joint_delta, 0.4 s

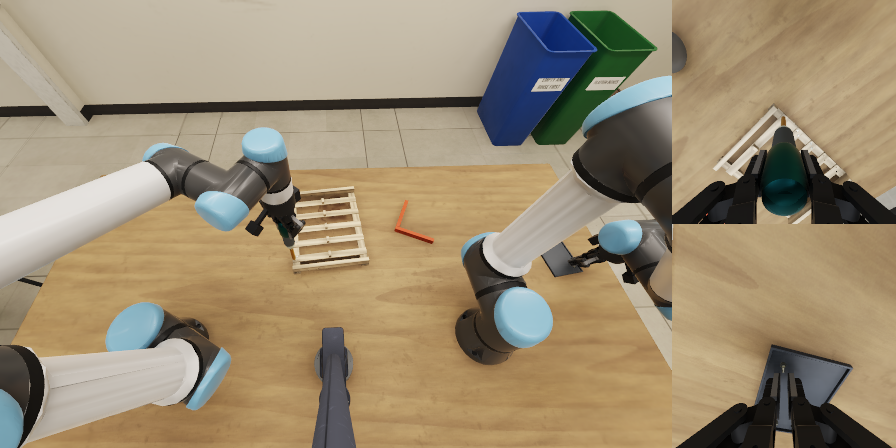R joints -87 5 136 137 79 -112, 263 -768 38, 19 9 -98, -43 90 0, 8. L joints 31 -14 123 108 90 -9, 307 116 210, -1 1 -100, 64 77 0, 37. Camera -91 -2 850, 53 -2 -85, -3 -100 0

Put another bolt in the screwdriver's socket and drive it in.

R498509503513500504501 L500500499498500500491
